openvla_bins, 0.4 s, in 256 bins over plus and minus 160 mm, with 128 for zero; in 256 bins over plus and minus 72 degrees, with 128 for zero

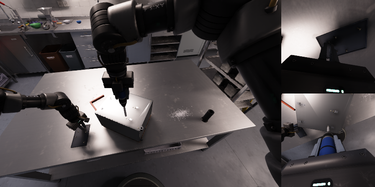R -82 13 477, 0 68 73, 100 -1 0, 37. L -405 239 753, 0 69 73, -42 66 -62, 10. Base. Camera 1496, 0 -68 -73

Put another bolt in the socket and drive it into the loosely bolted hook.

128 124 124 128 128 128 1 128 131 132 128 128 128 23 128 128 128
